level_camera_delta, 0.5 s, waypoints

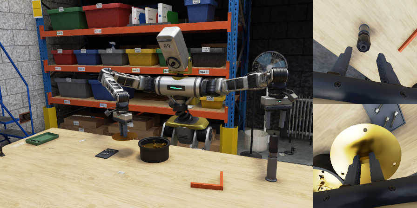R -191 488 1389, 0 100 0, -69 -1 72, 17. L 482 352 1070, 0 100 0, -100 0 -9, 50. Base. Camera 602, -1 23 97, 100 3 0

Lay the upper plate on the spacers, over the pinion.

R642476445499539500483 L500500500
